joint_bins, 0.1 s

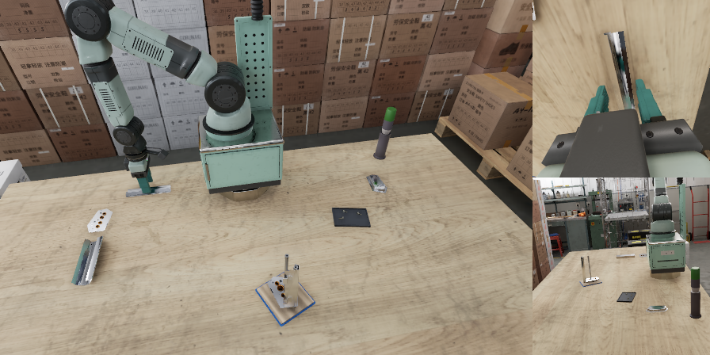R joints 95 50 2 136 11 -6 -14, -20 -337 36, 0 0 -100, -100 2 0, 46. Camera 904 -67 800, -75 13 -65, 18 98 -1

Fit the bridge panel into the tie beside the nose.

129 132 128 126 127 125 128 151
